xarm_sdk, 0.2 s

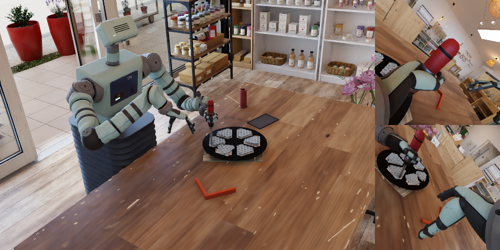R 543 -100 216, 1 0 -100, 82 57 0, 81, tips 13 -11 103, 18 87 105, 3 89 105. L 553 65 185, 18 -98 0, -98 -17 9, 0, tips 29 -53 87, 16 -30 58, 5 -30 57. Base. Camera 1442 -1170 1007, -55 68 -48, 80 60 -7
right.set_servo_cartesian([542.6, -99.8, 216.3, 179.7, 0.2, 125.0])
right.set_gripper_position(850)
right.move_thumb(13.0, -10.5, 103.0)
right.move_index(17.6, 87.4, 104.8)
right.move_middle(3.1, 89.1, 105.3)
left.set_servo_cartesian([552.5, 65.3, 185.1, 86.8, -85.0, 13.3])
left.set_gripper_position(0)
left.move_thumb(29.3, -53.0, 86.8)
left.move_index(16.4, -30.3, 58.3)
left.move_middle(4.5, -29.7, 57.2)
base.move(0.0, 0.0, 0.0)

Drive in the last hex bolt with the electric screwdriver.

right.set_servo_cartesian([541.6, -99.8, 216.8, 179.7, 0.2, 125.0])
right.move_thumb(13.2, -10.6, 103.0)
right.move_index(17.6, 88.8, 104.0)
right.move_middle(3.1, 89.3, 105.2)
left.set_servo_cartesian([551.4, 65.2, 192.0, 87.2, -85.1, 12.9])
left.move_thumb(28.4, -55.5, 85.5)
left.move_index(17.8, -38.3, 47.3)
left.move_middle(4.8, -37.9, 47.5)
base.move(0.2, -0.2, 0.0)
